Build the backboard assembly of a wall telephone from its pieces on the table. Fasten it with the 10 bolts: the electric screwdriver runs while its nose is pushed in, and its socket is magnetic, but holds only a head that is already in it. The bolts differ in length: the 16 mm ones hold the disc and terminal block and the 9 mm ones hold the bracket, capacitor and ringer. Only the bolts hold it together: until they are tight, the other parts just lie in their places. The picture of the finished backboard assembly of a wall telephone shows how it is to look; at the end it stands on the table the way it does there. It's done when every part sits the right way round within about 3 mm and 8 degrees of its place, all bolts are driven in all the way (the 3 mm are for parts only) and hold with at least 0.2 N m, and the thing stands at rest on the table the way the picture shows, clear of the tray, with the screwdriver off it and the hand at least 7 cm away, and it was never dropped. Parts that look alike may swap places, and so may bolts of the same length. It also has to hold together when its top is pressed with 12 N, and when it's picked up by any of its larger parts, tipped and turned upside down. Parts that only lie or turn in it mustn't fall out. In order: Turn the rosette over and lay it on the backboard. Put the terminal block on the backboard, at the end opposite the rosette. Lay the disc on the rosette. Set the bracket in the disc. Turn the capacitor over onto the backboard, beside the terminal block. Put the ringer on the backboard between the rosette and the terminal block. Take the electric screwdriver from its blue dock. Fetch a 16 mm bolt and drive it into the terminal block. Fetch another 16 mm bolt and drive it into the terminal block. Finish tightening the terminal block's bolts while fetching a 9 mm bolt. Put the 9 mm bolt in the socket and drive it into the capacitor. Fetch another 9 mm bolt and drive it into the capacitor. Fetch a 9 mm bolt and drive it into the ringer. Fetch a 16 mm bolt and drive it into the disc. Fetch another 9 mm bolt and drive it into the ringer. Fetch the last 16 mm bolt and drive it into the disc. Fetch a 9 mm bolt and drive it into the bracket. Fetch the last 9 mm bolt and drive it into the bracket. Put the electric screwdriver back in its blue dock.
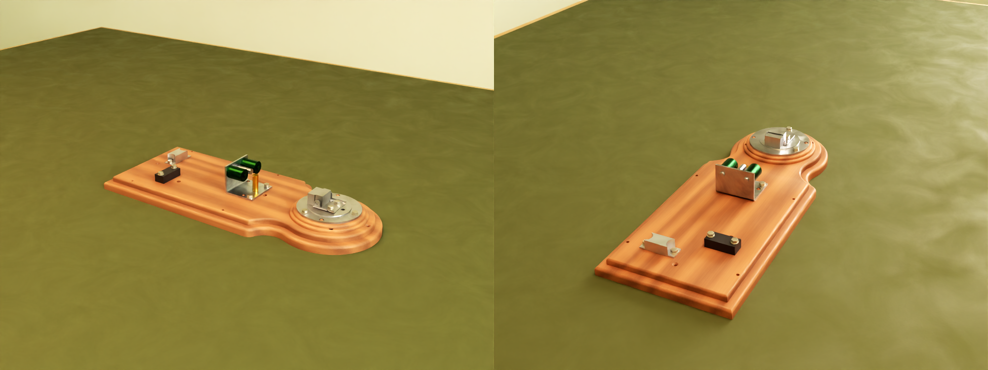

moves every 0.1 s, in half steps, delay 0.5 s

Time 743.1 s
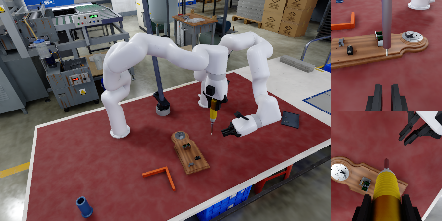C536 R552645449501600500570499429034e447582472 L573692450407536493493500600010e595590515

hold
hold
hold
hold
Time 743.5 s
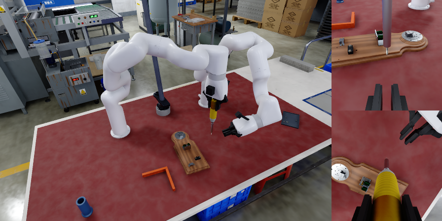C536 R552645449501600500570499429034e447582472 L573692450407535493493500600010e596590516

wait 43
R493498502 L506500502506498499500
R479500511 L517502508520490497500
R461502521 L532502514536480492500
R444504530 L545504520551474489500
R429506537 L556504522563468487500
